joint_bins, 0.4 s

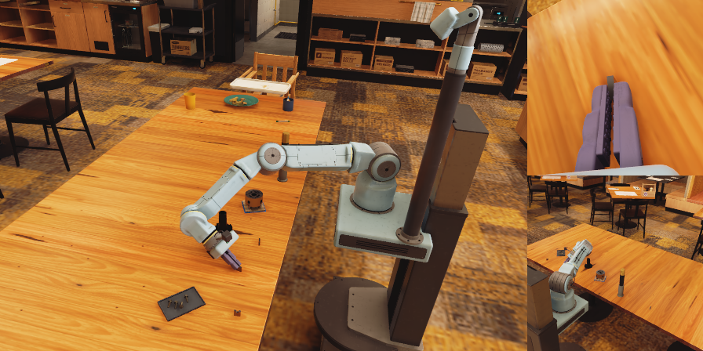R joints -18 82 41 51 -32 105 22, 480 417 21, -79 22 -58, 28 96 -1, 4. Torso joints 495. Base. Camera 223 1319 881, 17 -85 -49, -97 -22 4

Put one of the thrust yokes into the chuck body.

127 129 128 126 127 131 126 67 128 128 128 128
